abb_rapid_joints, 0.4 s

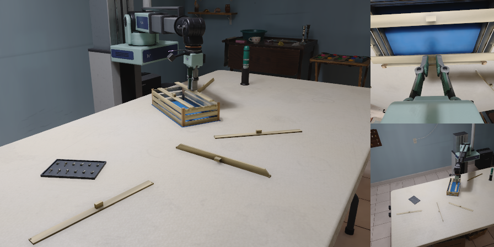R joints 33 92 137 137 -1 -92 -94, 658 -408 105, -1 -2 -100, -87 50 0, 17. Torso joints 580. Base. Camera 1399 -1550 449, -53 78 -35, 83 56 -1
MoveAbsJ [33.5,91.8,136.7,136.7,-1.3,-92.1,-93.5], vmax, fine, tool0;
g_MoveTo 16.8;
Set_torso [580.0];
Set_base [0.0,0.0,0.0];

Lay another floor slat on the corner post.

MoveAbsJ [33.7,91.3,135.7,135.7,-0.7,-91.4,-94.0], vmax, fine, tool0;
g_MoveTo 8.6;
